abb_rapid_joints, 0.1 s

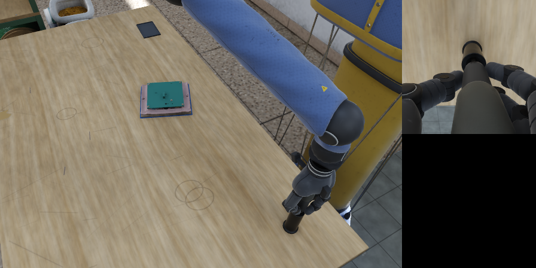R joints 80 -9 -117 102 -66 -16 25, 450 248 906, 0 2 -100, -99 10 0, 14, tips 0 -15 176, 15 29 178, -15 13 176. Torso joints 946. Base. Camera 912 481 1696, -33 -57 -75, -87 49 1
MoveAbsJ [79.5,-8.8,-117.3,101.7,-65.7,-16.0,25.4], vmax, fine, tool0;
g_MoveTo 13.8;
Set_thumb [0.0,-15.2,175.9];
Set_index [15.2,29.3,177.8];
Set_middle [-15.2,12.7,176.4];
Set_torso [946.1];
Set_base [0.0,0.0,0.0];

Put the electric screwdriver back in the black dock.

MoveAbsJ [79.2,-8.9,-117.5,101.3,-65.6,-16.1,25.2], vmax, fine, tool0;
g_MoveTo 0.3;
Set_thumb [0.0,3.2,167.4];
Set_index [15.2,13.3,173.5];
Set_middle [-15.2,-0.3,170.5];
